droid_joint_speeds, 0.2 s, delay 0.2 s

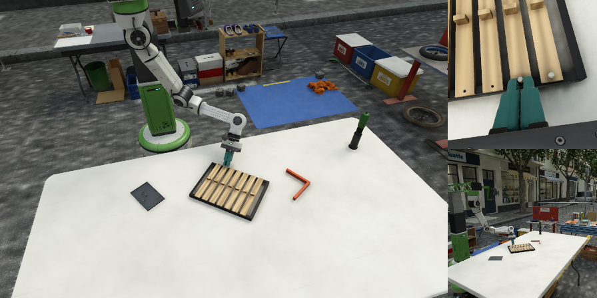R joints -94 20 43 65 -54 -86 -79, 672 306 35, 49 -41 -77, -64 -77 0, 6. Torso joints 560. Base. Camera 1609 83 1032, -71 16 -68, 24 97 -3

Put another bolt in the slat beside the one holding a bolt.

[0.02, 0.00, -0.01, -0.03, 0.00, 0.02, 0.02, 1.00, 0.000, 0.000, 0.000, 0.00]
